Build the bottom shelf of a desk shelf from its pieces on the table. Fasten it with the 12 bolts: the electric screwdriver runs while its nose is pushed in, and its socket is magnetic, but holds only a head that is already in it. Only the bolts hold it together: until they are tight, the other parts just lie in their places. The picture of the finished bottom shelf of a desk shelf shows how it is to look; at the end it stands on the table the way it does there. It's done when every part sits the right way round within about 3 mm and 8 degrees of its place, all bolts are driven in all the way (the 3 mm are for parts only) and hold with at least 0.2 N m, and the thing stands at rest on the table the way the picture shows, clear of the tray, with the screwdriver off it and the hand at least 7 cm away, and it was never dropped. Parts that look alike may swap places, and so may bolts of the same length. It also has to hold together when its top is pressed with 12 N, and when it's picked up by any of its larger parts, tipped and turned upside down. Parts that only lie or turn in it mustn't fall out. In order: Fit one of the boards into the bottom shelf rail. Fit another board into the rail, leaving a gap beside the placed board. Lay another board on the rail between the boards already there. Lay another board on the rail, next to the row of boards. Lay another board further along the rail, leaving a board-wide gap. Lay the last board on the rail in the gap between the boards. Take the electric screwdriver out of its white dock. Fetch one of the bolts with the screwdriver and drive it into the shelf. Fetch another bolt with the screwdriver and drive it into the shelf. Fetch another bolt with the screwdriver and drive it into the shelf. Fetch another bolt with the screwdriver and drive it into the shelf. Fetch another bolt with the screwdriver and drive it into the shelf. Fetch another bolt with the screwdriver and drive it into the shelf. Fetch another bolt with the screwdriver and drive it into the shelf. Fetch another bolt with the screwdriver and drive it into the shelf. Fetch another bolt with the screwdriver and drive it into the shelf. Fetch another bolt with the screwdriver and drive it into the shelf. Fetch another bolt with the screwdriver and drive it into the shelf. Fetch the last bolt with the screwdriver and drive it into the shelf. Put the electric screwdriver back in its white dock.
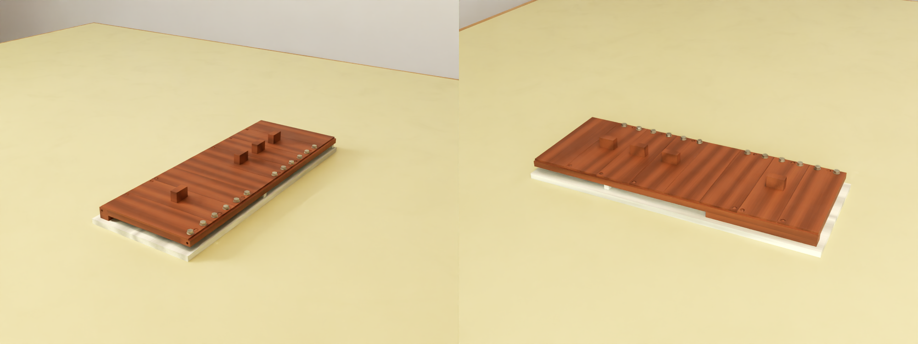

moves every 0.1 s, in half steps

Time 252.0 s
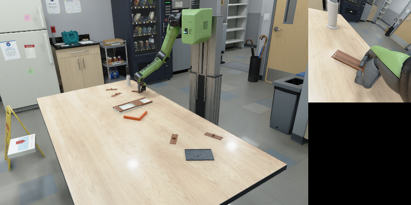C523 R460691764483598507539500592004t517533606i518561608m506543574r490540566e516608765

R500504500
hold
R502502499
Ri500500501
hold
R500502500
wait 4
Ri499500502
R500504500
hold
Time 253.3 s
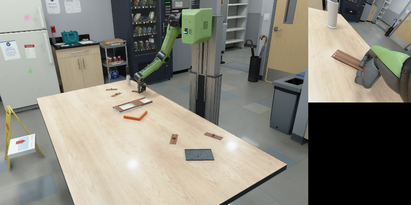C523 R461691764484598507539500592003t517533606i518560608m506543574r490540566e516608764

R500506500
hold
Ri499502502
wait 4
Ri499502502
hold
hold
Rt500504500i500498501
Rt500502499i500498500r500500499
Rt501504498i501496498m500500498r500500498
